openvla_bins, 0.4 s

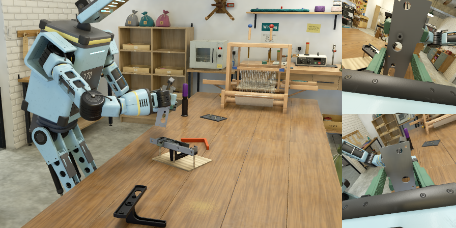R -26 -86 1905, 6 -10 99, 98 20 -4, 59. L -32 -41 1932, -5 10 -99, -98 -20 3, 55. Base. Camera 637, 1 -97 -24

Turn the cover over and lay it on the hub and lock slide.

128 128 128 128 128 128 114 128 128 128 126 128 129 155 128 128 128
